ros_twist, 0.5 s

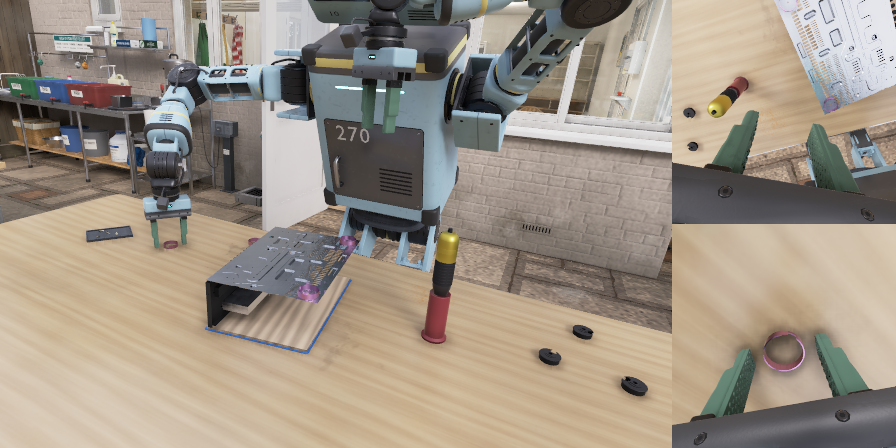R 349 -460 15, 0 0 -100, 82 -57 0, 58. L 397 125 392, 0 0 -100, -50 -87 0, 48. Base. Camera 1105 397 480, -84 -41 -35, -45 89 5

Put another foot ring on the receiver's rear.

right_twist: {linear: {x: 0.000, y: 0.000, z: -0.001}, angular: {x: 0.00, y: 0.00, z: 0.00}}
right_gripper: {position: 0.000}
left_twist: {linear: {x: 0.000, y: 0.000, z: 0.000}, angular: {x: 0.00, y: 0.00, z: 0.00}}
left_gripper: {position: 0.048}
cmd_vel: {linear: {x: 0.000, y: 0.000}, angular: {z: 0.000}}
